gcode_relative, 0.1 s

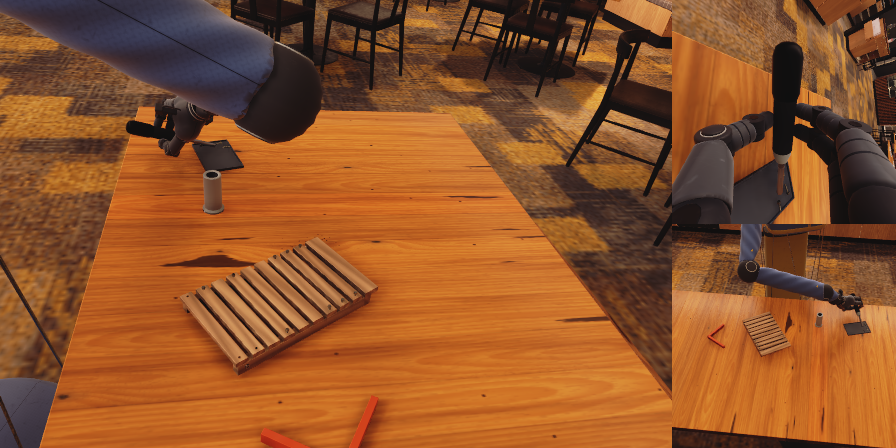R 568 257 73, -26 73 -63, 29 68 67, 23, tips 0 -23 176, 15 22 178, -15 22 178. Base. Camera 274 -962 708, 46 67 -58, 86 -50 10

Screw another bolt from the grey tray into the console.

G91 G1 X4.8 Y-0.6 Z-2.3 A0.0 B0.0 C0.0 S8.1
